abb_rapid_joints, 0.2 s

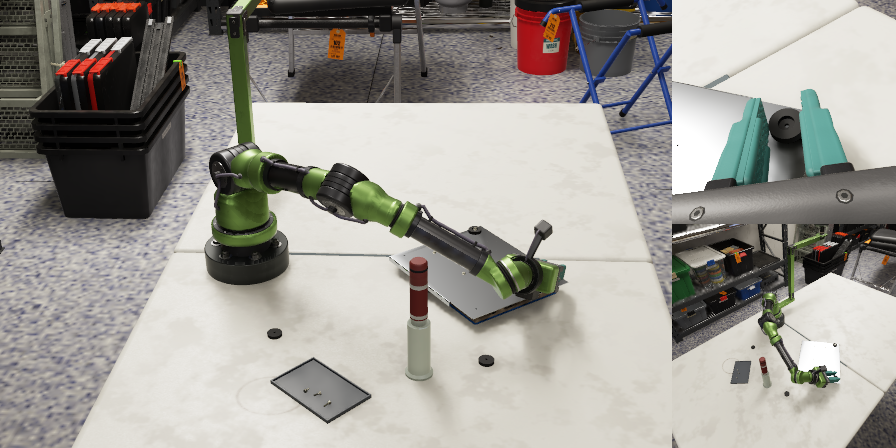R joints 45 76 39 56 12 74 48, 599 -87 53, 43 81 -40, 88 -47 0, 27. Camera 422 -1718 1019, -12 87 -47, 99 11 -4
MoveAbsJ [44.6,75.7,39.1,55.5,11.6,73.8,48.1], vmax, fine, tool0;
g_MoveTo 26.6;

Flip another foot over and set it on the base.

MoveAbsJ [44.4,76.1,38.9,55.2,11.6,73.8,47.9], vmax, fine, tool0;
g_MoveTo 22.8;
